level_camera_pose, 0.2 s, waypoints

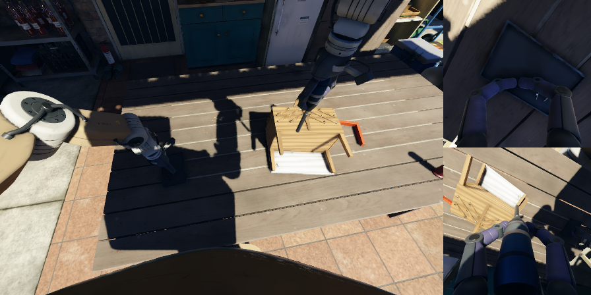R 242 346 387, -1 100 1, -87 0 -50, 23, tips 0 -21 145, 0 19 146. L -225 687 378, 8 98 16, 76 4 -65, 1, tips 0 10 129, 0 -8 130. Base. Head 0 55. Camera 690, 0 82 57, 100 0 0
R560586347499600501413500450023t500500500i500500500 L444672345508598516576504435001t500500500i500500500 B500500500 E500500

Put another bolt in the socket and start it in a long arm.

R560586347499600501413500450008t500520492i500469484 L444672345511598514576501435000t500498499i500505498
